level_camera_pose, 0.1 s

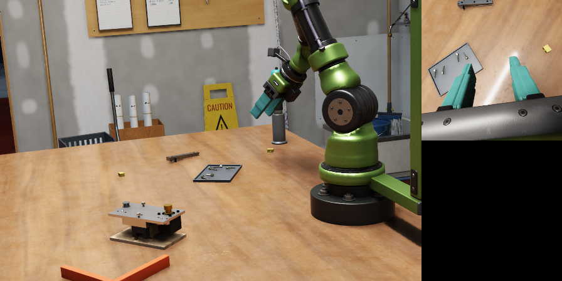R 118 308 1709, -56 74 37, 61 7 79, 50. Camera 455, -1 22 98, 100 7 0
R529577677444574537561507579050

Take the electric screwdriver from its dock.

R535577690455572552578504562050
